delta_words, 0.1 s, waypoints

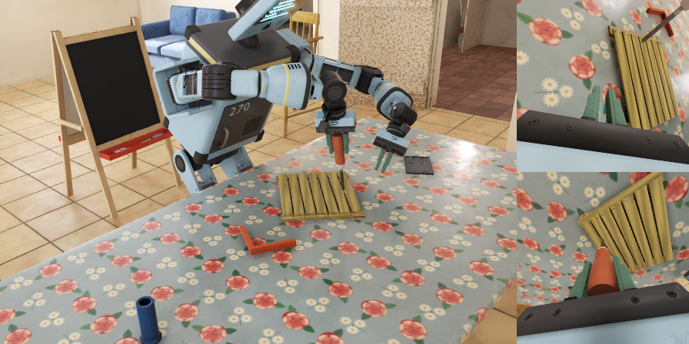R 217 596 1405, 15 97 19, -96 9 27, 34. L 385 738 1563, -46 70 -55, -89 -33 32, 12. Base. Camera 810, -2 43 90, 100 4 0

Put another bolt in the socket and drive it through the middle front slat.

R left 49 down 10 near 20 tipnear 9 tipleft 7 close 34 L right 47 down 5 away 53 tipaway 21 ccw 21 tipleft 4 close 3 B500500500
